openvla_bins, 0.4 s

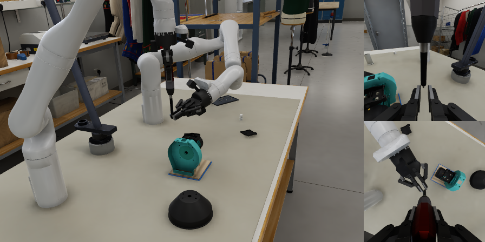R -47 -170 1120, 6 92 39, 7 39 -92, 30. L -18 -26 1197, -78 51 -38, -57 -30 77, 14. Camera 605, -6 -92 -39

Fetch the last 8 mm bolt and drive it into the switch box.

128 118 123 128 128 128 1 138 121 133 128 128 128 42
